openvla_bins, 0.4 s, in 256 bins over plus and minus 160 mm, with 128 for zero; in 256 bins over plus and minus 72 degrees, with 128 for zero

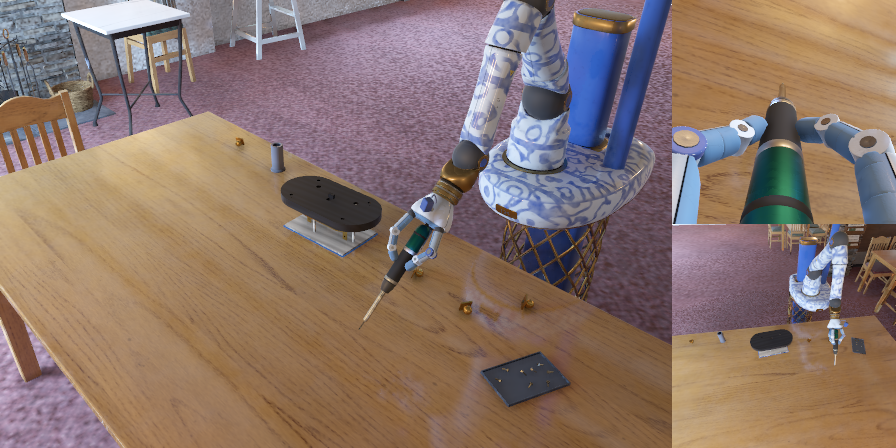R 138 74 1266, -55 84 2, -53 -37 77, 22, tips 0 -23 146, 16 9 146, -14 8 146. Base. Camera 933, 0 -84 -54

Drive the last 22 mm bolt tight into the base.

83 87 152 131 142 120 33 128 128 127 128 128 128 128 128 128 128 128 128
